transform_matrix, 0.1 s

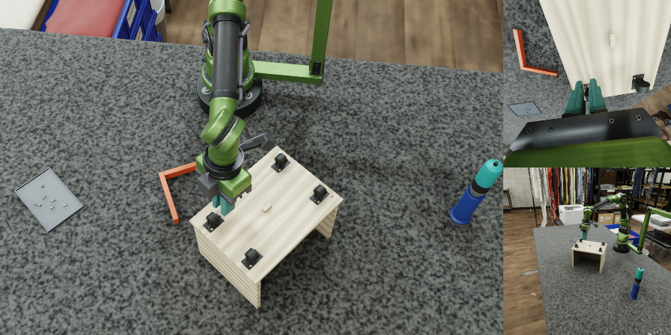R 427 64 207, 7 -4 -100, 62 79 1, 13. Camera 894 192 1108, -52 -8 -85, -13 99 -1
matrix: -0.783 0.619 0.069 0.427 0.617 0.786 -0.042 0.064 -0.081 0.010 -0.997 0.207; gripper: 0.013

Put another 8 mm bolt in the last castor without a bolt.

matrix: -0.725 0.688 0.026 0.421 0.688 0.723 0.060 0.062 0.023 0.061 -0.998 0.226
